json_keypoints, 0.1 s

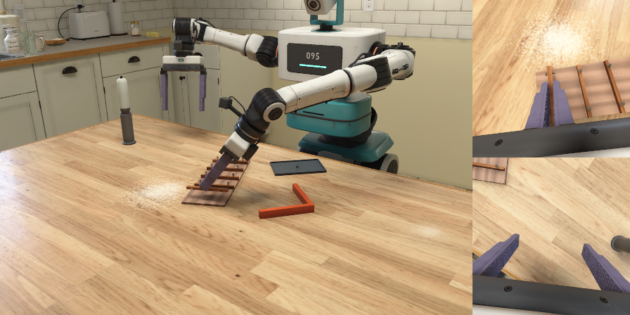R 424 -326 890, 21 11 -97, 45 -89 0, 117. L 701 40 807, 29 -54 -79, -89 -45 -2, 8. Base. Camera 1455 799 1275, -71 -62 -35, -65 76 -3
{"right": {"points": [399.0, -338.9, 1006.4, 393.1, -264.4, 890.0, 454.7, -387.3, 889.4]}, "left": {"points": [666.6, 104.9, 901.7, 688.3, 33.7, 806.6, 713.5, 46.3, 807.1]}, "base": [0.0, 0.0, 0.000]}

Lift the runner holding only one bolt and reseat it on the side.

{"right": {"points": [401.7, -326.7, 1007.4, 397.9, -247.5, 894.1, 451.8, -373.8, 887.4]}, "left": {"points": [648.7, 102.9, 918.4, 668.6, 33.0, 822.0, 692.4, 41.7, 823.9]}, "base": [-0.3, 0.0, 0.000]}
